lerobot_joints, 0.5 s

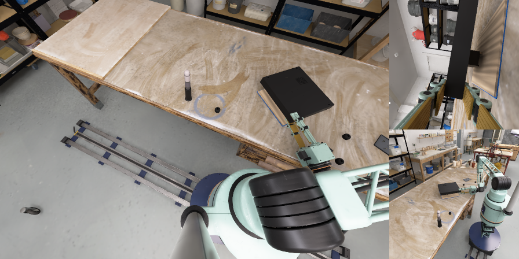R joints 80 80 136 -95 -89 53, 428 -315 94, 97 25 3, 3 -1 -100, 38. Torso joints 156. Base. Head 0 65. Camera 41 210 803, 42 0 -91, -1 -100 0
{"j1.pos": 79.8, "j2.pos": 80.3, "j3.pos": 136.1, "j4.pos": -94.7, "j5.pos": -88.7, "j6.pos": 52.8, "grip.pos": 22, "t1.pos": 155.6, "forward.pos": 0.0, "left.pos": 0.0, "turn_left.pos": 0.0, "pan.pos": -0.3, "tilt.pos": 65.0}

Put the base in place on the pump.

{"j1.pos": 79.7, "j2.pos": 81.0, "j3.pos": 134.6, "j4.pos": -96.5, "j5.pos": -88.8, "j6.pos": 51.9, "grip.pos": 1, "t1.pos": 155.7, "forward.pos": 0.0, "left.pos": 0.0, "turn_left.pos": 0.0, "pan.pos": -0.3, "tilt.pos": 65.0}
